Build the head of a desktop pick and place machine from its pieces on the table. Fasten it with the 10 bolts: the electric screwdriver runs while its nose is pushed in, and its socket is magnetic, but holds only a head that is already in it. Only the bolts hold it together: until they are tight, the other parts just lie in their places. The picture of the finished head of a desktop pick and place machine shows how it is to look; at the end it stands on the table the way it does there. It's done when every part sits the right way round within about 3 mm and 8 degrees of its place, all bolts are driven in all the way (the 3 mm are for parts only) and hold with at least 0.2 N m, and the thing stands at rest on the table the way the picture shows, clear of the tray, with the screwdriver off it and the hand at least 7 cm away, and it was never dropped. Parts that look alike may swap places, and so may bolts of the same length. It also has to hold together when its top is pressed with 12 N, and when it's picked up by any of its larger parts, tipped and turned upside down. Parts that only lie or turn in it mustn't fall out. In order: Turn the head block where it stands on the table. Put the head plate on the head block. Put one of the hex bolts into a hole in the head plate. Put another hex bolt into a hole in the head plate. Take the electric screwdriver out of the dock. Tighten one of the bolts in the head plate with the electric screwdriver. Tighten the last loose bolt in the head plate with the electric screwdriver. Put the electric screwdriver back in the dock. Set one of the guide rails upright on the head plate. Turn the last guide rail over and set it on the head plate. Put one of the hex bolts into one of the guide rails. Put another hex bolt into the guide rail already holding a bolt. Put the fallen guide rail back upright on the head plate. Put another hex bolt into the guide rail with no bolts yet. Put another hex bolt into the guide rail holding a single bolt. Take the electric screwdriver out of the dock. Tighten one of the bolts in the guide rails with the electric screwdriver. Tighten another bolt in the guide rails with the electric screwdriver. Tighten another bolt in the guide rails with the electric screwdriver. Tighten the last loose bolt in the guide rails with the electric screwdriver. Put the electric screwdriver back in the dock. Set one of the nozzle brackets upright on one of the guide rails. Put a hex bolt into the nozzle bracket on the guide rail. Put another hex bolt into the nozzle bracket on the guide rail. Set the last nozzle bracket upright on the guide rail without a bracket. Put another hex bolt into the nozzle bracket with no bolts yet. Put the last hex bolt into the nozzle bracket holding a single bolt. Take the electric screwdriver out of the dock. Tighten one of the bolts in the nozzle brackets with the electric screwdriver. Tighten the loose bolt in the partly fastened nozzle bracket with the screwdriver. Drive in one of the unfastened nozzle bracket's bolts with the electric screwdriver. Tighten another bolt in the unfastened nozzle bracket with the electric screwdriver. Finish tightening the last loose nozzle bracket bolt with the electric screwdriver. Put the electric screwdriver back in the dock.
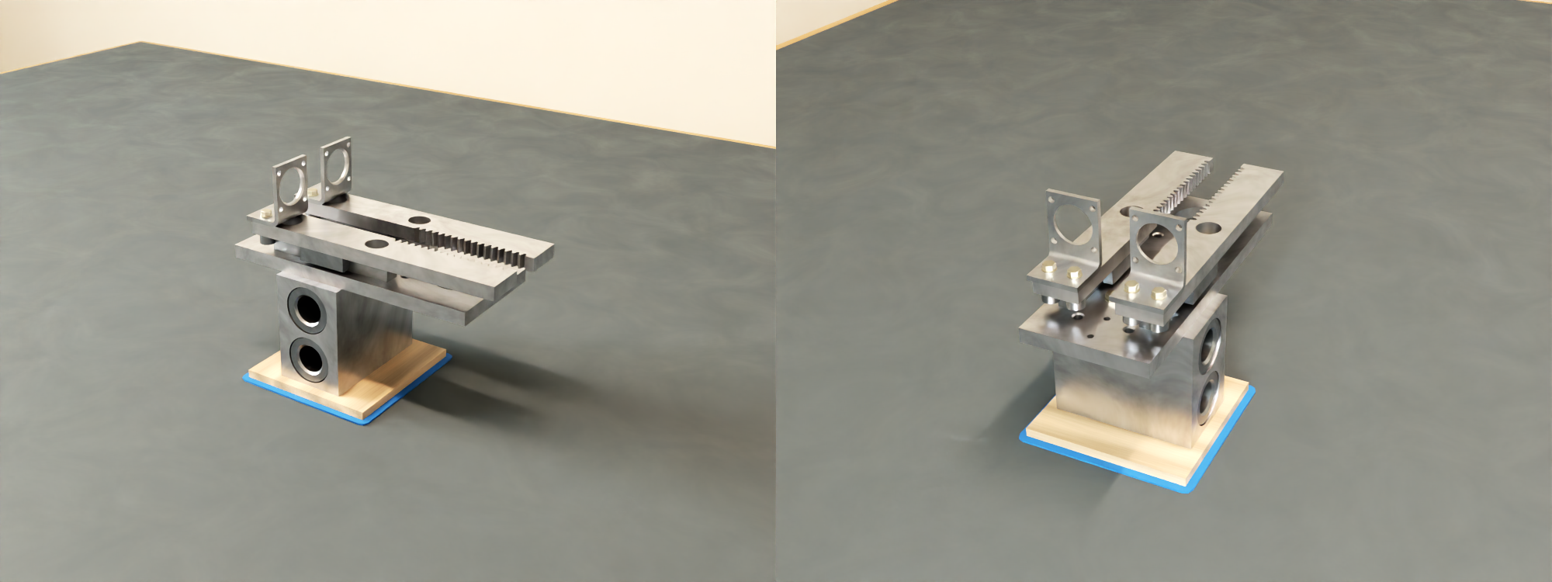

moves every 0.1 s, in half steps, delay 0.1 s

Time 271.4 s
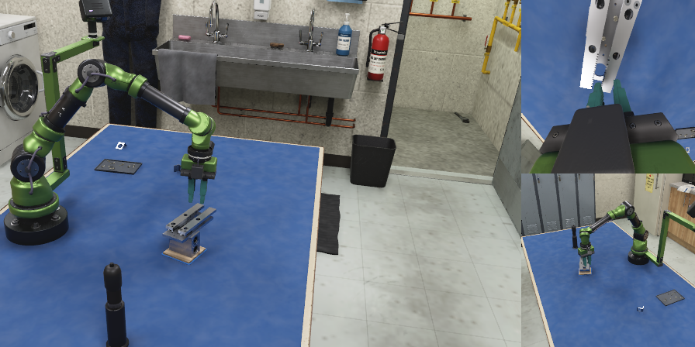C525 R463680585494600497400494497022e395593592

R483518595499438506500
R478518594501438506500
R474520593502438508500
R470520592502438508500
R463520591501438506500
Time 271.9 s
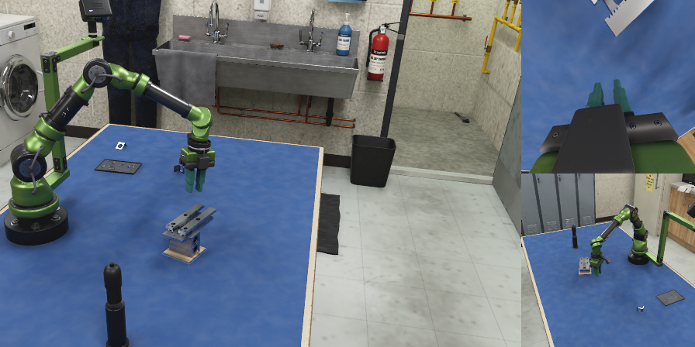C525 R457686613491599491424487437022e394596602

R461520590501438506500
R455522591501440506500
R451520590504440507500
R450518584504438507500
R449514582503438505500
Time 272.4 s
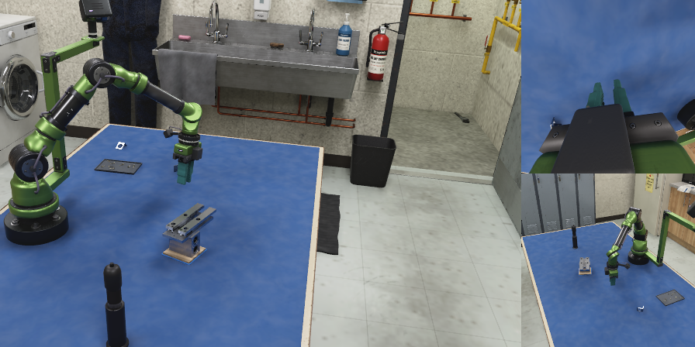C525 R446691635491599488467485407022e392597608

R443512583503438505500
R437512584503438505500
R432512577503440505500
R429510572504440507500
R428510570504440507500
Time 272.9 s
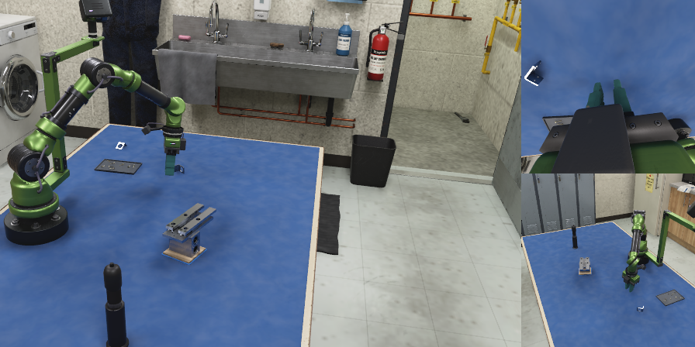C525 R428695660494599485531488406022e388600617

R428510570503438505500e493510518
R423508565505438505500e500510512
R420506559506440507500e502508510
R417504554506440507500e498508513
R416506550505442505500e498510513
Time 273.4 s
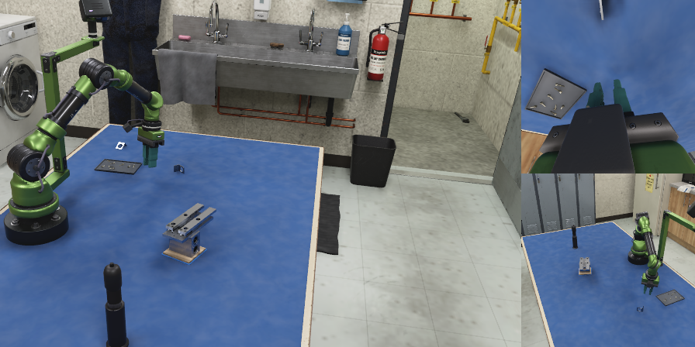C525 R407697677496599486578494438022e387602622

R412506548505444505500e503516516
R421510543505450505500
R447524529503464504500e510524518
R471534516502480502500
R489526506502492502500e516520507
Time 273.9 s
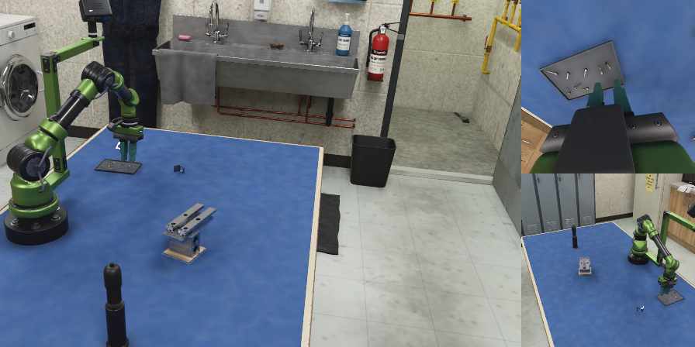C525 R388701688498599488597499478022e388608626

R498514502
hold
R502502500
hold
hold
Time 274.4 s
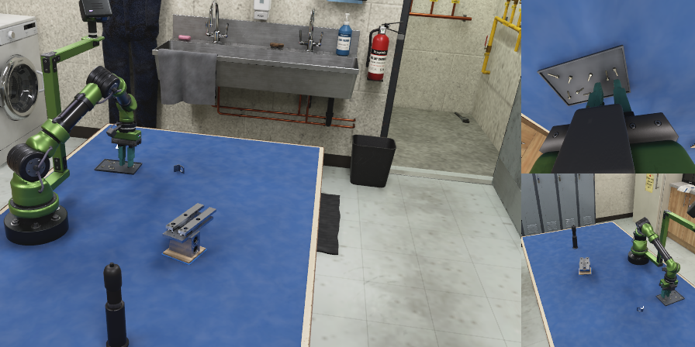C525 R388704688498599489598500480022e389609627

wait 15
R500504500500500500489
R500508500
R502512500500498500500
R502512500
R500510500
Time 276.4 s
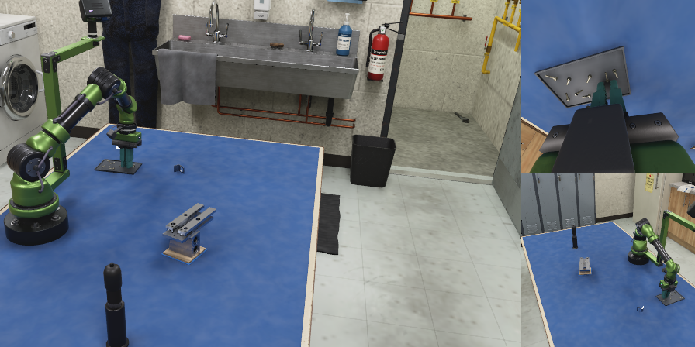C525 R388706688498599489598500480011e390610627

R500506500
R500504500
R502504500
R500502500498500500489
hold
